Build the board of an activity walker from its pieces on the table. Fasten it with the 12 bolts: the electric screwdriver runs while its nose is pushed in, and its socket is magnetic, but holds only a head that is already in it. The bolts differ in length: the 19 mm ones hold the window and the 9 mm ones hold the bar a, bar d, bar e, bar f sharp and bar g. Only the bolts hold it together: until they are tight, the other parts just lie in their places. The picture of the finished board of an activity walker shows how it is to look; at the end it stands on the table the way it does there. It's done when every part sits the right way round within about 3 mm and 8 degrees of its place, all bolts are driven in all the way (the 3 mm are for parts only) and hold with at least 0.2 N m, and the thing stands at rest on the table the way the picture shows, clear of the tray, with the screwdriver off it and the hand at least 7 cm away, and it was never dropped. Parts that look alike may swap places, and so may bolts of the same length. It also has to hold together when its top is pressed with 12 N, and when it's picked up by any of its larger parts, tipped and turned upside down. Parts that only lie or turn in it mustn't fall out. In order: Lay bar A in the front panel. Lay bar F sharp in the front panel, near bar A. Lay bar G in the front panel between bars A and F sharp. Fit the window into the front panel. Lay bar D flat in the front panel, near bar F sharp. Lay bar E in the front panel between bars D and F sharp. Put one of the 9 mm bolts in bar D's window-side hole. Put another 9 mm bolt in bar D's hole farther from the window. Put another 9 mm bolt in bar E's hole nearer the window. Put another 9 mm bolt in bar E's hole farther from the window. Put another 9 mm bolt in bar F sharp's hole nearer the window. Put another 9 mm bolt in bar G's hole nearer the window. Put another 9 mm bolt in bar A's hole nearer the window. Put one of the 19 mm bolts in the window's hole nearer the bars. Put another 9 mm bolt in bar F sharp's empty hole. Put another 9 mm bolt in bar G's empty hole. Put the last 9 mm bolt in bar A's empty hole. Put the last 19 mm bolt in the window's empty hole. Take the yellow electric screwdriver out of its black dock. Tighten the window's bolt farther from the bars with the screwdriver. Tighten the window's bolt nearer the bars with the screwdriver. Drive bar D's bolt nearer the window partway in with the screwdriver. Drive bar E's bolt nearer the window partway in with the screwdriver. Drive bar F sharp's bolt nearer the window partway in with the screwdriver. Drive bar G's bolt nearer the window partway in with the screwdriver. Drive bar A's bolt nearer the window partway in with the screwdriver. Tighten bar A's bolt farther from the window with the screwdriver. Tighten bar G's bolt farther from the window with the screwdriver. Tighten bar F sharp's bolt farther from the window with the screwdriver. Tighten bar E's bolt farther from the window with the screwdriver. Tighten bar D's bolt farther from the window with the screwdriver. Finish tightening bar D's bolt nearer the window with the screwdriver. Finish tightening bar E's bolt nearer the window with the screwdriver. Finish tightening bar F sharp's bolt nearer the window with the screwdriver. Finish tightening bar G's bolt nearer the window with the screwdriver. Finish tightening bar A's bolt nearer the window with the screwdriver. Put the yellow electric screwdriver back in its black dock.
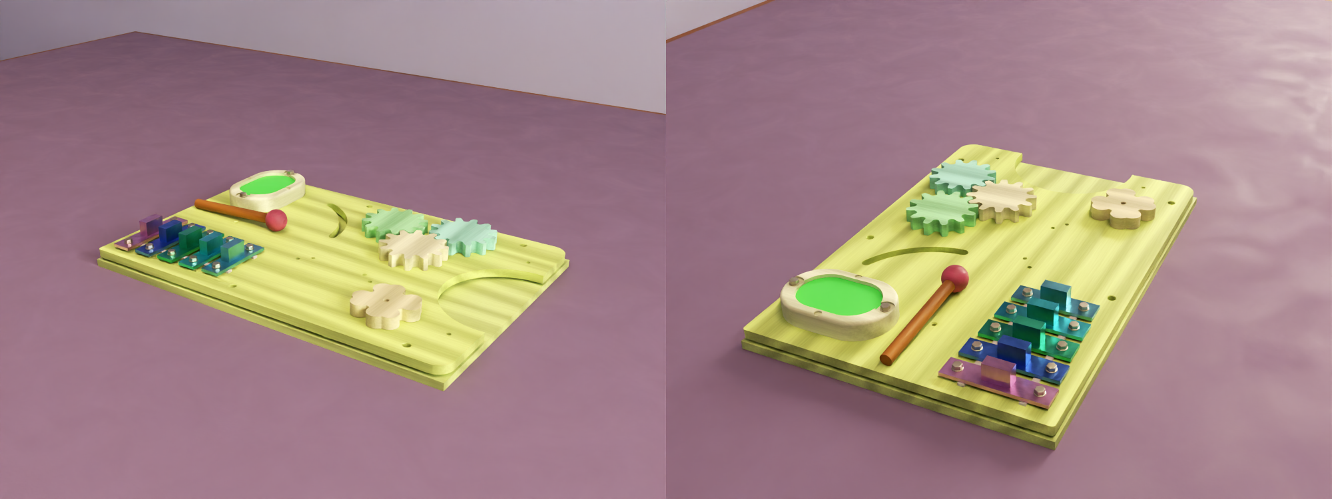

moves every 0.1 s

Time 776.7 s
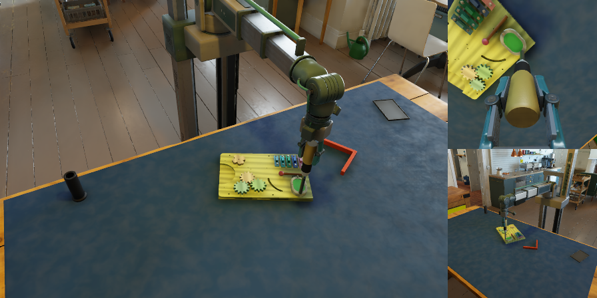C542 R558668426500600500572500431034e550611450

hold
hold
hold
hold
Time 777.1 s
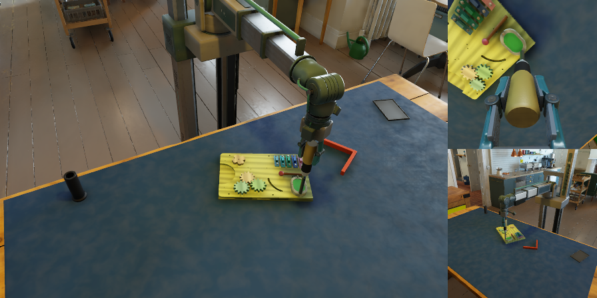C542 R558668426500600500572500431034e550611450

hold
hold
hold
hold
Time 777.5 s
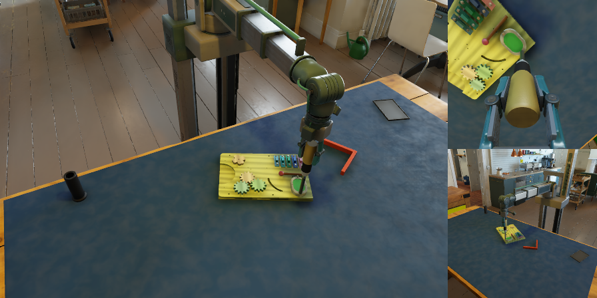C542 R558668426500600500572500431034e550611450

hold
hold
hold
hold
